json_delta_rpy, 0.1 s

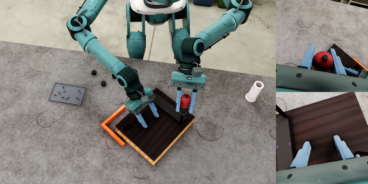R 648 -137 826, 47 38 -80, 63 -78 0, 56. L 706 -33 999, 74 -17 -65, -27 -96 -5, 33. Base. Camera 1154 -239 1830, -54 6 -84, 10 100 0

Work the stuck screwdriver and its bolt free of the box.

{"left": {"grip": 0.09}}
